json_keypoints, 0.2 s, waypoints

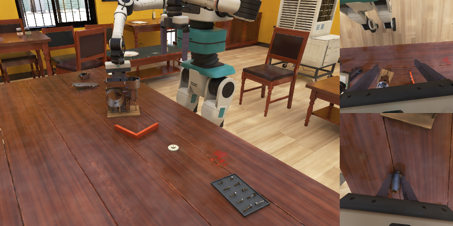R 512 -114 20, -1 -4 -100, 94 -33 0, 34. L 383 214 272, -1 0 -100, -8 100 0, 128. Base. Camera 1066 1151 553, -52 -73 -44, -82 57 1
{"right": {"points": [513.8, -109.5, 140.3, 486.5, -105.2, 20.4, 537.7, -123.3, 20.4]}, "left": {"points": [383.9, 214.4, 392.0, 377.1, 287.7, 271.7, 389.4, 140.2, 272.2]}, "base": [0.0, 0.0, 0.000]}

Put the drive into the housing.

{"right": {"points": [513.7, -109.5, 140.8, 491.2, -106.9, 20.9, 532.9, -121.6, 20.9]}, "left": {"points": [386.5, 203.7, 394.5, 365.5, 268.7, 274.3, 406.3, 137.6, 274.7]}}
